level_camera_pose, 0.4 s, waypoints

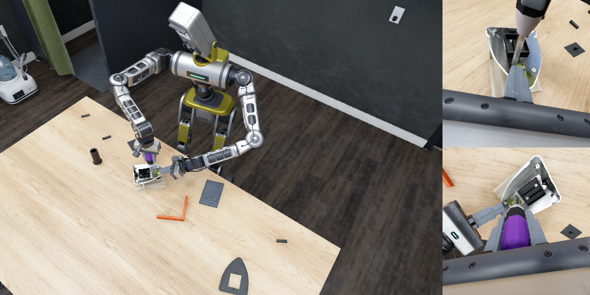R -275 1278 989, 1 100 1, -98 1 18, 32. L -226 1373 988, -87 49 8, 9 0 100, 0. Base. Camera 2222, 4 76 64, 100 -5 0
R431820497501600501402501518032 L443843497413549508509500600000 B500500500

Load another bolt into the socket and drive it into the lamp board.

R431820497501600500402501517022
